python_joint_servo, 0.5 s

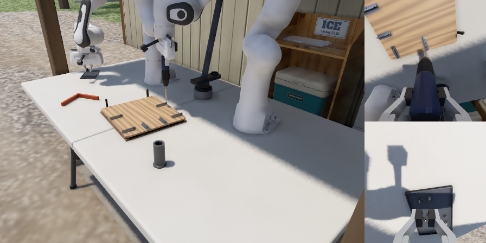R joints -32 16 -12 149 24 17 -111, 353 -672 56, 4 5 -100, 70 -71 -1, 8. L joints 39 -18 25 152 11 45 34, 241 -3 238, 0 -1 -100, -37 -93 1, 33. Camera 946 966 587, -56 -67 -48, -77 64 0
right.servo_j([-0.557, 0.288, -0.208, 2.596, 0.422, 0.291, -1.943])
right.gripper.move(0.008)
left.servo_j([0.689, -0.316, 0.430, 2.648, 0.192, 0.788, 0.587])
left.gripper.move(0.033)

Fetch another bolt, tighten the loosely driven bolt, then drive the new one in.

right.servo_j([-0.531, 0.357, -0.254, 2.566, 0.364, 0.246, -1.893])
right.gripper.move(0.018)
left.servo_j([0.690, -0.319, 0.429, 2.647, 0.192, 0.792, 0.587])
left.gripper.move(0.000)
